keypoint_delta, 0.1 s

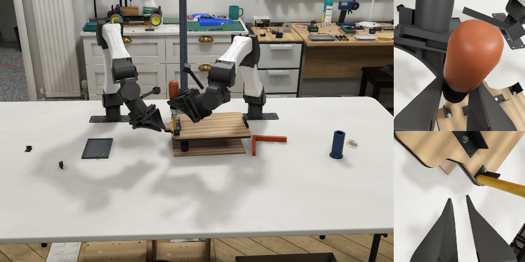R -123 728 1498, 56 80 -20, 74 -60 -30, 17. L -83 619 1490, -84 46 29, 32 0 95, 29. Camera 835, 0 44 90, 100 0 0

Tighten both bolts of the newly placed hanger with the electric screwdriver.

R500500500500500500500500500 L500501500497499490503500509
